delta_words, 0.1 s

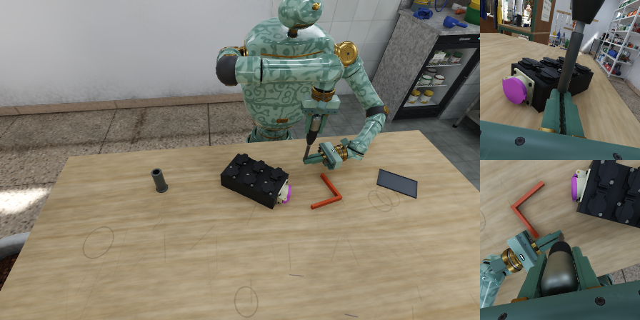R 259 537 666, 0 100 -9, -100 0 5, 34. L 268 696 670, -98 8 -21, -21 0 98, 4. Base. Camera 797, 0 72 69, 100 -1 0

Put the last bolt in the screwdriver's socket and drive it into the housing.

R down 3 tipaway 0 close 11 L up 2 tipaway 0 open 1
